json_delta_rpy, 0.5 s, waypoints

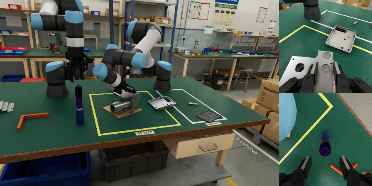R 511 -281 263, 0 0 -100, 71 -71 0, 58. L 419 25 139, -40 72 -57, 86 50 3, 32. Camera 1445 -292 544, -88 32 -36, 32 95 7

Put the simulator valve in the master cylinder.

{"left": {"position": {"x": 5.9, "y": 22.5, "z": 50.0}, "rotation": {"roll": 2.1, "pitch": -12.1, "yaw": 6.4}, "grip": 0.42}}
